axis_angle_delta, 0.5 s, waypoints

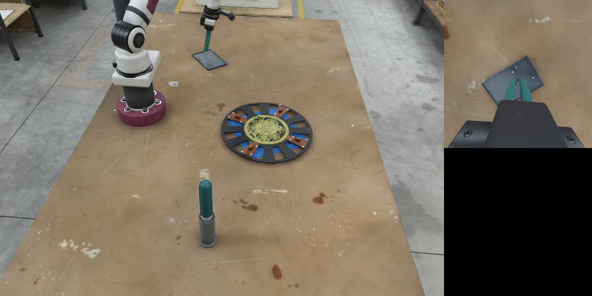R 180 401 813, -17 -2 -98, 0 100 -2, 10. Camera 385 -996 1563, -7 72 -69, 100 10 0

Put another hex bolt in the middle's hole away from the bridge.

position: 0.0 0.0 -1.5; rotation: 0.18 0.10 0.98 7.9
